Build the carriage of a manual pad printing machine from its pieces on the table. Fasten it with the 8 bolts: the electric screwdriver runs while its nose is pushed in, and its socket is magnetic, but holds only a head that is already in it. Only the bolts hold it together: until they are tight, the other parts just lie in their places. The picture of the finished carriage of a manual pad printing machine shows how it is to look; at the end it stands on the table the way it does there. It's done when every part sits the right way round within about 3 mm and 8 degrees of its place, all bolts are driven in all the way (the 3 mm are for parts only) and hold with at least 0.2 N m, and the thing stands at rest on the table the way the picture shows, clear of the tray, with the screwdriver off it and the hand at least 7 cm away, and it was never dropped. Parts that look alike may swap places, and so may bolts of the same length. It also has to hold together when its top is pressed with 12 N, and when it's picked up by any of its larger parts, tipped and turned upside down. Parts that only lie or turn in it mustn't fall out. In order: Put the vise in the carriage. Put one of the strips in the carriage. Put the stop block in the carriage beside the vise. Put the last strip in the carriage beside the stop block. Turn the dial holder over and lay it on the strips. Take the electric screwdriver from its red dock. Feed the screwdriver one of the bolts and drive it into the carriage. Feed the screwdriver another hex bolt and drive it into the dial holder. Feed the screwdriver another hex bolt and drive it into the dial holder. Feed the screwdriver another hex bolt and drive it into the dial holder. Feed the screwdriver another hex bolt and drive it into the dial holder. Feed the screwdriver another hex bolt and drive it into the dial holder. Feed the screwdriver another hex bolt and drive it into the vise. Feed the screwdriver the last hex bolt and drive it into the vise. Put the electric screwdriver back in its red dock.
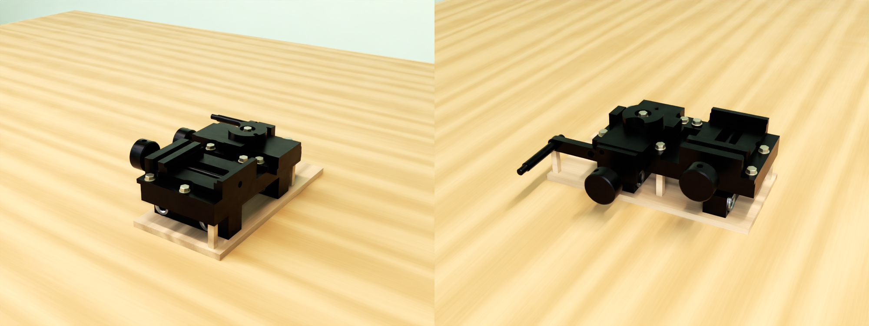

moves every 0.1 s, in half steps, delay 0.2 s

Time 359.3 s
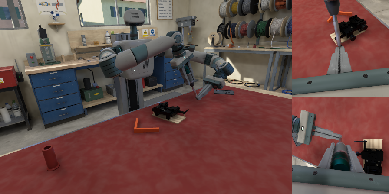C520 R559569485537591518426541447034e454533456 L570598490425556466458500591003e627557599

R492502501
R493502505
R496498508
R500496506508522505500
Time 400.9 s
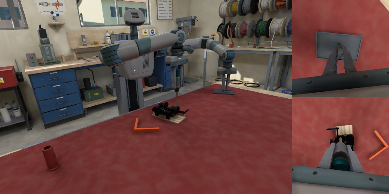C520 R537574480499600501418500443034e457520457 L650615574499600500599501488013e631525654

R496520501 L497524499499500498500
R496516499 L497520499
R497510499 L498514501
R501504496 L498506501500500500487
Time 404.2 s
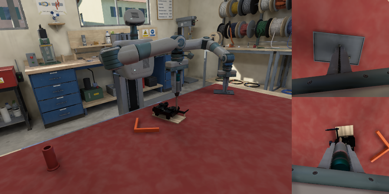C520 R538580480499600501418500443034e457525457 L650620573499600500599501488003e631527653

R496510499 L450468450483568506500
L442476438480584509500
L437480431478590510500
L435484432478594510500
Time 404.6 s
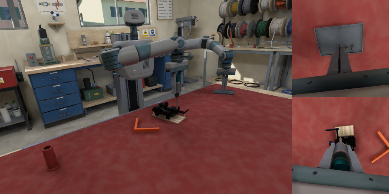C520 R537582480499600501418500443034e457526457 L645615568496600494593501462003e631525653

L433484433476594509500
R496506501 L431484433476594509500
L431484433473594508500e509502454
L433484433470592505500
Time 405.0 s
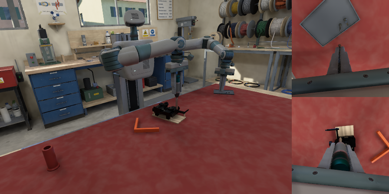C520 R538582480499600501418500443034e457526457 L634612557485598487560498420003e632526648

R497506499 L433484433467592503500
L433486433465590502500
R497508499 L434486430462590501500
L435484432460588500500
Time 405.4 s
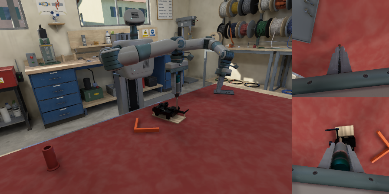C520 R538582480499600501418500443034e457526457 L623610545474595482510484402003e633526641

R496508501 L435484432455588499500e503516454
L434484435453586498500
L436482434450584497500
L436482434449582495500
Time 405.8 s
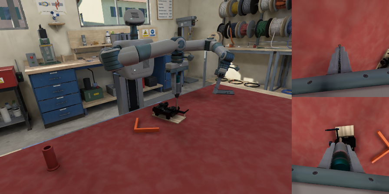C520 R538582480499600501418500443034e457526457 L612608534462590477462463415003e634529634

R498506501 L434482435447580494500
L432482435444580492500
R498508501 L433482433442578491500
L433482433439576490500
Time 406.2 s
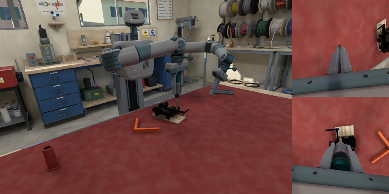C520 R538583480499600501418500443034e457527457 L601605523452583472429445456003e634533627

L433482433436574489500
L433482433435572490500e492540450
R496506499 L436482434432570488500
L436482434429568487500
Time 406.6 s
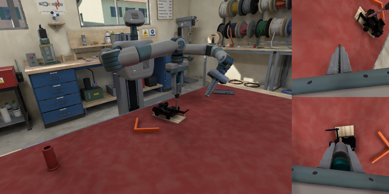C520 R538583480499600501418500443034e457527457 L591603512443576468418443511003e633539619

R496508499 L436482434429566487500
L434482435429564487500
L437482438432562488500
L442484444435558490500
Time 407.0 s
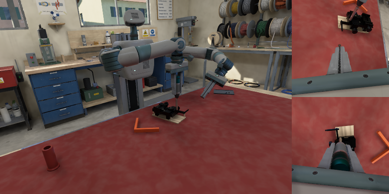C520 R538583480499600501418500443034e457527457 L580600501434566464430463562003e632547611

L454488455448546491500
R498508501 L465490468462532495500
L479492482477518495500
L489496493
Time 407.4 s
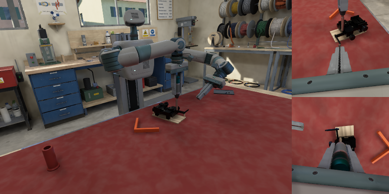C520 R538583480499600501418500443034e457527457 L571598492426557465453493588003e628556601

hold
hold
hold
hold
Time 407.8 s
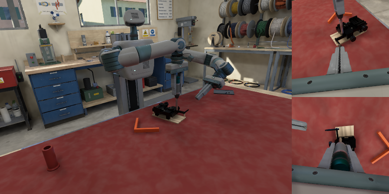C520 R538583480499600501418500442034e457527457 L569597490425556465458500591003e627558599

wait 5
R498500501
R498492501
R498478501
R498464501499500498500
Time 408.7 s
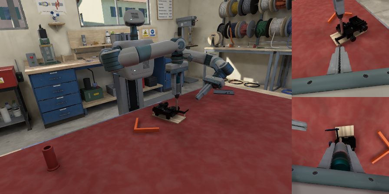C520 R538583480499600501418500443034e457527457 L569597490425556465458500591003e627558599

R511444502503500490500
R529434504508500480500
R545436507513500470500
R556440508517500464500
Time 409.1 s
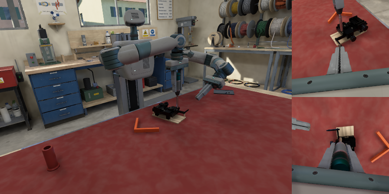C520 R539577480502600502418502443034e457524457 L570597490425556465458500591003e627558599

R560442506518500462500
R560444506518500462500e480514492 L498498501500502500500
R558458509517500464500
R555476510514500469500
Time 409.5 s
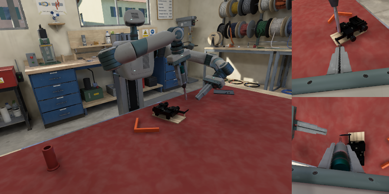C520 R548568481521597511420524444034e454524456 L570597490425556465458500591003e627558599

R540498511509500478500 L496502501
R526506508
R511506507
hold
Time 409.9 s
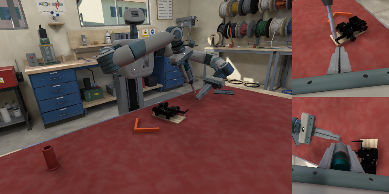C520 R557565482537591518426540447034e453528455 L569597490424556466459500591003e626556598

R499498503
hold
hold
hold
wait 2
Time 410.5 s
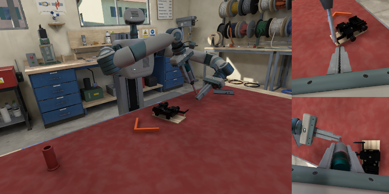C520 R558566482538591518426541447034e453529455 L569597490424556466459500591003e626557598

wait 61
R497498503
R495502508
R494506513
R495510515
R497512514
R500512511
